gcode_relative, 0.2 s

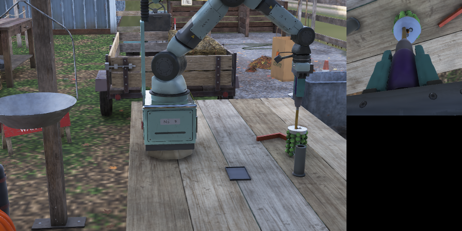R 508 -99 270, 1 1 -100, 12 99 1, 35. Camera -119 -1804 694, 7 96 -28, 100 -8 0

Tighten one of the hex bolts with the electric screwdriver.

G91 G1 X-0.5 Y0.7 Z7.8 A0.0 B0.0 C0.0 S24.6
